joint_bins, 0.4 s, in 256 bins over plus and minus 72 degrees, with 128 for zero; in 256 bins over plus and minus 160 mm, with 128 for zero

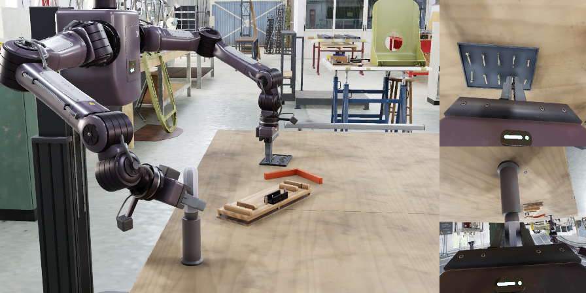R joints 110 102 -131 72 -46 61 25, 391 -549 889, 56 66 -50, -76 65 0, 29. L joints 87 43 -113 75 -65 4 -69, 534 303 775, -1 0 -100, -20 -98 0, 4. Torso joints 699. Base. Camera 560 -1653 1265, -10 97 -22, 99 10 0

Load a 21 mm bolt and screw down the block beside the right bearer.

128 128 128 128 128 128 128 0 128 128 128 128 128 128 128 0 128 128 128 128
